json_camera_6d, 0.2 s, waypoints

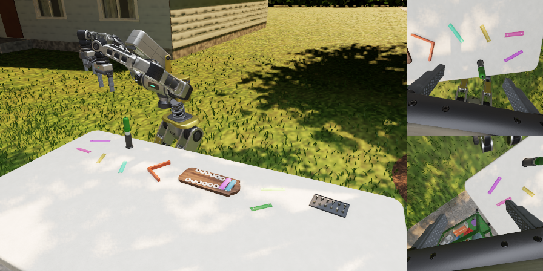R -693 -399 1826, 2 90 43, 67 31 -67, 110. L -498 -250 1529, 2 90 43, -67 -31 67, 110. Base. Camera 835, -2 -90 -43
{"right": {"position": [-0.693, -0.399, 1.826], "rotation": [0.741, -0.302, 0.600, 0.672, 0.307, -0.674], "gripper": 0.110}, "left": {"position": [-0.498, -0.250, 1.529], "rotation": [-0.740, 0.306, -0.599, -0.672, -0.306, 0.674], "gripper": 0.110}, "base": [0.000, 0.000, 0.000]}

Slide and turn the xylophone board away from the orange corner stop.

{"right": {"position": [-0.693, -0.399, 1.826], "rotation": [0.741, -0.302, 0.600, 0.672, 0.307, -0.674], "gripper": 0.110}, "left": {"position": [-0.498, -0.249, 1.529], "rotation": [-0.740, 0.306, -0.599, -0.672, -0.306, 0.674], "gripper": 0.110}, "base": [0.000, 0.000, 0.000]}
